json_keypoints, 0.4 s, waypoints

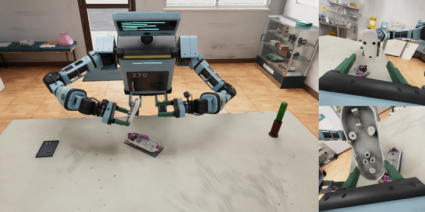R 474 -107 128, 0 93 -37, 97 -9 -21, 70. L 476 54 179, 0 -100 -6, -100 0 -2, 89. Camera 1402 -4 785, -84 5 -54, 6 100 0
{"right": {"points": [473.3, -218.4, 173.4, 430.3, -103.2, 137.7, 517.5, -111.1, 119.2]}, "left": {"points": [476.1, 173.7, 185.7, 421.0, 54.1, 177.4, 530.5, 53.7, 180.0]}}

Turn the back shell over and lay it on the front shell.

{"right": {"points": [475.0, -163.4, 156.8, 435.7, -43.3, 152.5, 515.2, -43.8, 149.0]}, "left": {"points": [473.6, 176.5, 183.1, 418.8, 56.5, 182.9, 528.3, 56.5, 182.5]}}
